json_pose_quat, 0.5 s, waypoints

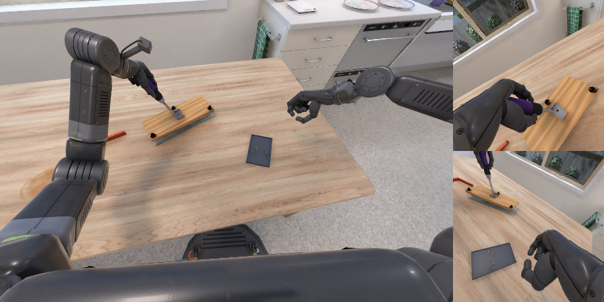R 482 -270 155, -13 28 -95, 87 49 2, 2, tips 17 35 106, 18 59 107, 6 43 74, -10 40 66, -22 39 60. L 607 233 199, 5 -17 -98, -98 -18 -2, 23, tips 15 -27 124, 23 -65 125, 6 -65 125, -10 -40 58, -22 -42 51. Base. Head -3 53. Camera 109 -6 555, 53 -3 -85, -6 -100 0
{"right": {"position": [0.482, -0.270, 0.155], "rotation": [0.130, -0.499, -0.852, -0.089], "gripper": 0.002, "thumb": [0.017, 0.035, 0.106], "index": [0.018, 0.059, 0.107], "middle": [0.006, 0.043, 0.074], "ring": [-0.010, 0.040, 0.066], "little": [-0.022, 0.039, 0.060]}, "left": {"position": [0.607, 0.233, 0.199], "rotation": [0.051, 0.765, -0.638, 0.076], "gripper": 0.023, "thumb": [0.015, -0.027, 0.124], "index": [0.023, -0.065, 0.125], "middle": [0.006, -0.065, 0.125], "ring": [-0.010, -0.040, 0.058], "little": [-0.022, -0.042, 0.051]}, "base": [0.000, 0.000, 0.000], "head": [-0.059, 0.922]}

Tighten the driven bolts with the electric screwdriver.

{"right": {"rotation": [0.130, -0.500, -0.852, -0.089], "gripper": 0.001, "thumb": [0.018, 0.035, 0.106], "little": [-0.021, 0.039, 0.060]}, "left": {"position": [0.595, 0.254, 0.196], "rotation": [0.075, 0.757, -0.633, 0.147], "gripper": 0.008, "thumb": [0.017, -0.051, 0.116], "index": [0.022, -0.054, 0.121], "middle": [0.006, -0.054, 0.120], "ring": [-0.010, -0.042, 0.056], "little": [-0.021, -0.041, 0.051]}}
